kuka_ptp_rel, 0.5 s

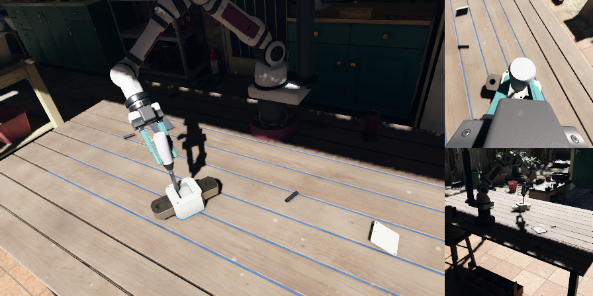R joints 30 38 91 25 76 -142, 452 -77 172, 27 59 -76, 91 -42 -1, 33. Camera 872 454 650, -63 -51 -59, -54 83 -14

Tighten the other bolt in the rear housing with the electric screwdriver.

PTP_REL {A1 0.01, A2 1.49, A3 0.47, A4 1.25, A5 -1.65, A6 -1.00}
GRIP(0.0)
